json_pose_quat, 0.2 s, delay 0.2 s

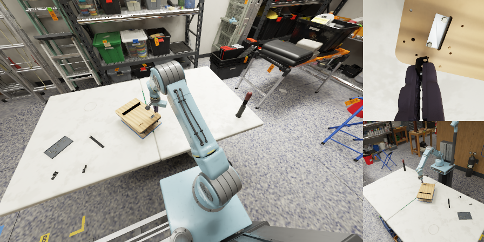R 636 129 141, -7 14 -99, 51 86 9, 4. Base. Camera 11 159 772, 59 -21 -78, -34 -94 0
{"arm": {"position": [0.636, 0.129, 0.141], "rotation": [0.053, -0.261, -0.962, -0.060], "gripper": 0.004}, "base": [0.000, 0.000, 0.000]}

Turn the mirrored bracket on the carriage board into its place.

{"arm": {"position": [0.639, 0.127, 0.151], "rotation": [0.028, -0.069, -0.996, -0.046], "gripper": 0.000}}
